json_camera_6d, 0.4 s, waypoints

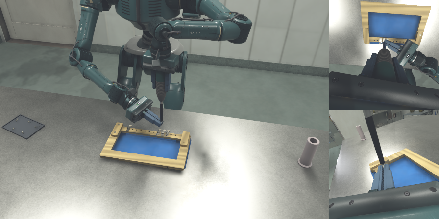R -21 50 1175, 80 53 -26, -55 50 -67, 2. L -12 -81 1065, 1 79 61, -93 -22 29, 35. Base. Camera 832, 0 -80 -61
{"right": {"position": [-0.021, 0.050, 1.175], "rotation": [0.223, -0.679, -0.700, -0.551, 0.504, -0.665], "gripper": 0.002}, "left": {"position": [-0.012, -0.081, 1.065], "rotation": [-0.367, 0.572, -0.734, -0.930, -0.221, 0.293], "gripper": 0.035}, "base": [0.000, 0.000, 0.000]}

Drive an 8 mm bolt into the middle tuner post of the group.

{"right": {"position": [-0.021, 0.049, 1.176], "rotation": [0.224, -0.679, -0.699, -0.550, 0.504, -0.666], "gripper": 0.000}, "left": {"position": [-0.012, -0.078, 1.068], "rotation": [-0.371, 0.570, -0.733, -0.928, -0.224, 0.296], "gripper": 0.001}, "base": [0.000, 0.000, 0.000]}
